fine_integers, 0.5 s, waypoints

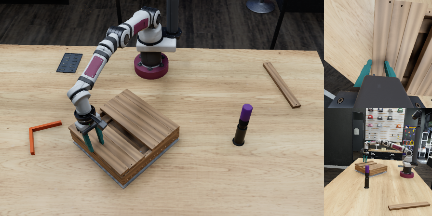R 555 -160 109, 7 8 -99, -75 66 0, 37. Camera 1241 123 1080, -67 -4 -74, -5 100 -1
55546,-16024,10922,-12607,27688,642,3719

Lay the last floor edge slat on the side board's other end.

55437,-15886,10599,-12619,27685,632,2739
